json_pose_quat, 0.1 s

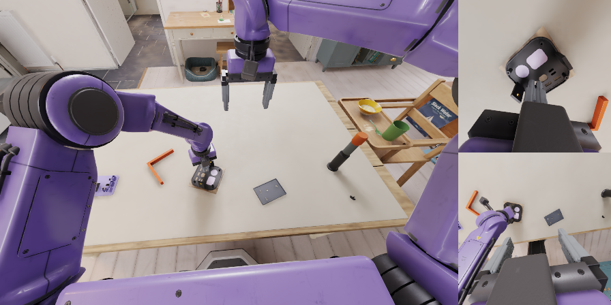R 483 -78 378, 0 0 -100, 0 -100 0, 94. L 496 66 48, 0 0 -100, -31 95 0, 3. Base. Camera 124 -6 652, 59 -5 -80, -8 -100 0
{"right": {"position": [0.483, -0.078, 0.378], "rotation": [0.000, -1.000, 0.000, 0.000], "gripper": 0.094}, "left": {"position": [0.496, 0.066, 0.048], "rotation": [0.001, -0.156, 0.988, 0.002], "gripper": 0.003}, "base": [0.000, 0.000, 0.000]}

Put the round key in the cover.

{"left": {"position": [0.496, 0.068, 0.045], "gripper": 0.000}}
